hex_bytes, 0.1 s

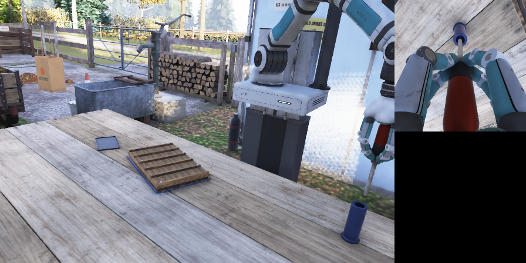R 469 276 652, 0 100 -2, -71 -1 -70, 19, tips 0 -19 145, 17 -5 145, 10 14 145, -9 13 145, -16 -5 145. Base. Camera 1293, 2 34 94, 100 -5 0

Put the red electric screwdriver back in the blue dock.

7E882584C800800800FA0800800800800800800800800800800800800800800800800800800
